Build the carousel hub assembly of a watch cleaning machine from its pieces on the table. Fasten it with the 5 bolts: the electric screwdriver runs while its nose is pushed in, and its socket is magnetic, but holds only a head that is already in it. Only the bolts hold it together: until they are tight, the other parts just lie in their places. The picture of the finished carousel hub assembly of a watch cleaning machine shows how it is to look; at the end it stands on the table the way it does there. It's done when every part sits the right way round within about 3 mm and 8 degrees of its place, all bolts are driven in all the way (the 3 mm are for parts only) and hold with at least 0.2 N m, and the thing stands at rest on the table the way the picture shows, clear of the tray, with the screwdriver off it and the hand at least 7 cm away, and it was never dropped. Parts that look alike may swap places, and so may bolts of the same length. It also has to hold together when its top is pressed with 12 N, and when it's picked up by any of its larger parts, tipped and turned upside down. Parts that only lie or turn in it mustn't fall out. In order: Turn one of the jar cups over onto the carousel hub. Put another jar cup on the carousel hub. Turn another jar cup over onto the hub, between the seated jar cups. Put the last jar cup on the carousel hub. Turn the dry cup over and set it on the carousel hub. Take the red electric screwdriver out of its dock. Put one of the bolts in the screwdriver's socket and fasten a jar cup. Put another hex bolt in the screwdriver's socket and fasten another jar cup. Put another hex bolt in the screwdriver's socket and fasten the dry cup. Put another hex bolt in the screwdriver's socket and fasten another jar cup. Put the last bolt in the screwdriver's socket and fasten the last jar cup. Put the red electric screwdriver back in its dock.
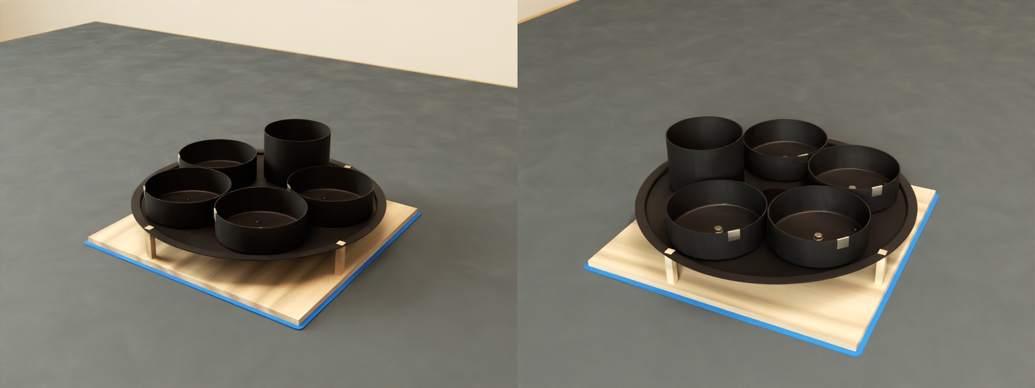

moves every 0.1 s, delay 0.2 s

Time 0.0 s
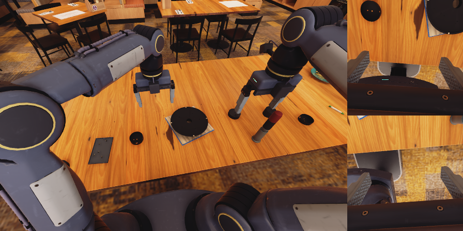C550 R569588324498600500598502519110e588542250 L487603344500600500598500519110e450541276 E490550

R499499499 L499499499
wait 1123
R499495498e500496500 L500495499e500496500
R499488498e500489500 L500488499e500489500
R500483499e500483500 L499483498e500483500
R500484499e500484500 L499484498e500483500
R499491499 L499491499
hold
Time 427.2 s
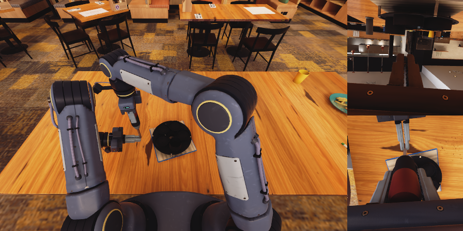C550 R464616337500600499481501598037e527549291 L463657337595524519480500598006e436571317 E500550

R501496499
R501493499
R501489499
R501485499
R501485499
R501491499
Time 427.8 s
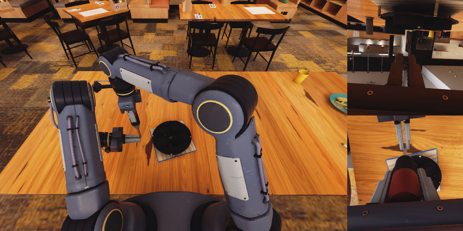C550 R464613337499600499481501598037e527549290 L463657337595524519480500598006e436571317 E500550

hold
hold
hold
hold
hold
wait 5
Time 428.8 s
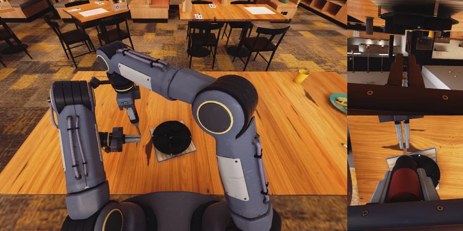C550 R464610337499600499481501598037e527549290 L463657337595524519480500598006e436571317 E500550

hold
hold
hold
hold
hold
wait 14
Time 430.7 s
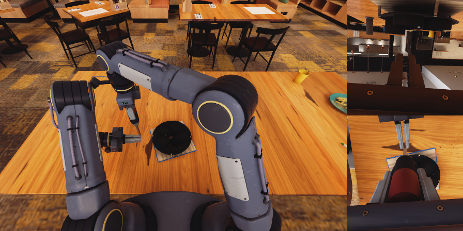C550 R464610337499600499481501598037e527549290 L463657337595524519480500598006e436571317 E500550

hold
hold
hold
hold
hold
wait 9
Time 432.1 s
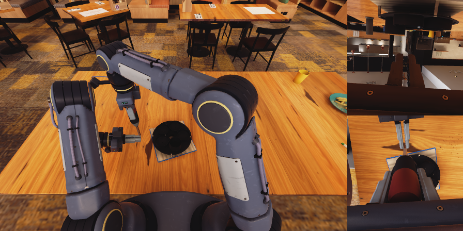C550 R464610337499600499481501598037e527549290 L463657337595524519480500598006e436571317 E500550

hold
hold
hold
hold
hold
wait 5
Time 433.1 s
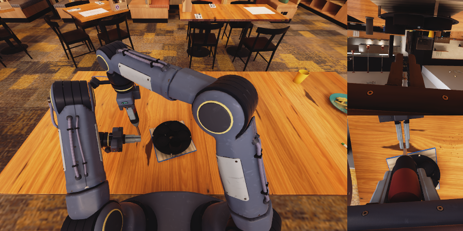C550 R464610337499600499481501598037e527549290 L463657337595524519480500598006e436571317 E500550

hold
hold
hold
hold
hold
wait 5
